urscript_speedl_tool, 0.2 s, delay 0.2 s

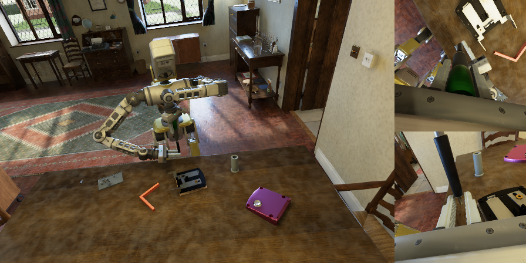R -209 859 1028, 97 19 12, 12 1 -99, 17. L -200 681 1028, 1 100 0, -61 0 -79, 35. Base. Camera 987, -6 57 82, 99 11 0

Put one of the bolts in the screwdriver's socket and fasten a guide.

speedl(in_tool([-0.007, -0.003, -0.128, -0.06, -0.07, 0.18]), a=5) # right
rq_move(225) # right
speedl(in_tool([0.110, 0.038, 0.031, 0.00, 0.00, 0.00]), a=5) # left
rq_move(254) # left
set_base([0.000, 0.000, 0.00])
